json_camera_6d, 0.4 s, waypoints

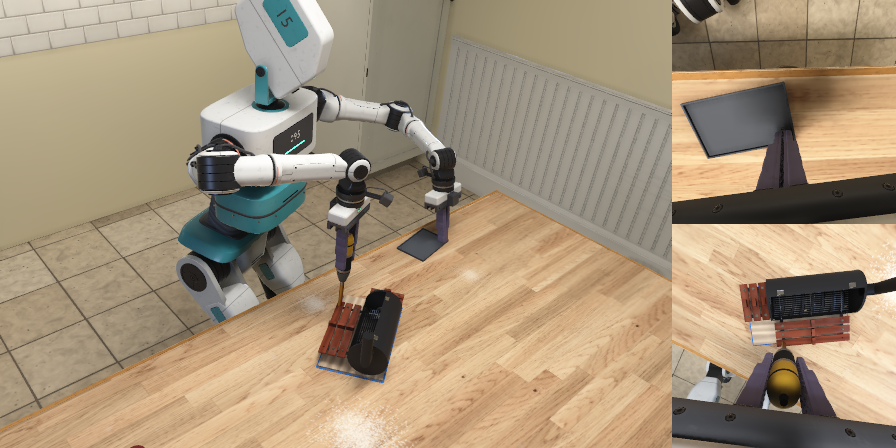R 22 86 1511, -6 83 55, -47 46 -75, 36. L 330 42 1923, 7 89 45, 67 -38 64, 2. Base. Camera 1094, 6 -83 -55
{"right": {"position": [0.022, 0.086, 1.511], "rotation": [0.878, 0.310, -0.365, -0.475, 0.459, -0.751], "gripper": 0.036}, "left": {"position": [0.330, 0.042, 1.923], "rotation": [-0.736, -0.260, 0.625, 0.674, -0.376, 0.637], "gripper": 0.002}, "base": [0.000, 0.000, 0.000]}

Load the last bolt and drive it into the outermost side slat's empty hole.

{"right": {"position": [0.022, 0.085, 1.511], "rotation": [0.877, 0.307, -0.369, -0.477, 0.461, -0.748], "gripper": 0.026}, "left": {"position": [0.325, 0.028, 1.908], "rotation": [-0.775, -0.250, 0.580, 0.629, -0.396, 0.669], "gripper": 0.000}, "base": [0.000, 0.000, 0.000]}
